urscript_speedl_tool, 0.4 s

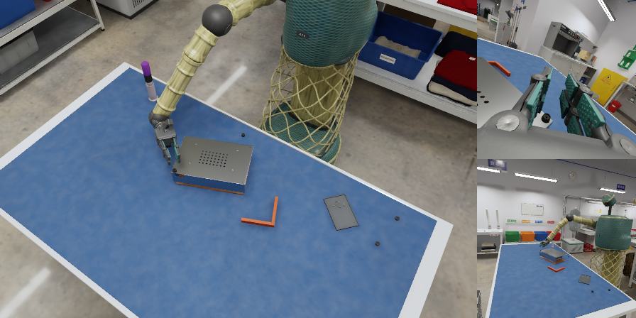R -268 1206 894, 37 -2 -93, -92 -12 -36, 25. Base. Camera 2132, -1 81 59, 100 1 0

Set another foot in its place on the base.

speedl(in_tool([0.034, -0.078, -0.029, -1.00, -0.54, -0.57]), a=5)
rq_move(190)
set_base([0.000, 0.000, 0.000])
